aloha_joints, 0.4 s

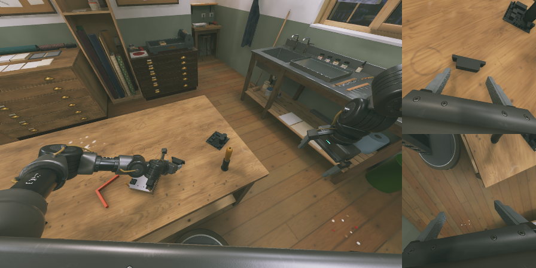R joints 128 60 -127 128 -76 12 -130, 400 -400 371, 0 0 -100, 97 23 0, 110. L joints 58 37 -110 99 -8 -45 -83, 529 183 65, 58 -21 -79, -34 -94 0, 80. Torso joints 865. Base. Camera 129 3 799, 66 2 -75, 3 -100 0
[1.013, 0.652, -1.924, 1.730, -0.131, -0.792, -1.450, 0.73, 2.227, 1.052, -2.219, 2.233, -1.334, 0.211, -2.270, 1.00, 0.865, 0.000, 0.000, 0.000]

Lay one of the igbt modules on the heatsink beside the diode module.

[0.982, 0.585, -1.922, 1.573, -0.104, -0.706, -1.466, 0.73, 2.227, 1.052, -2.219, 2.233, -1.334, 0.211, -2.270, 1.00, 0.865, 0.000, 0.000, 0.000]
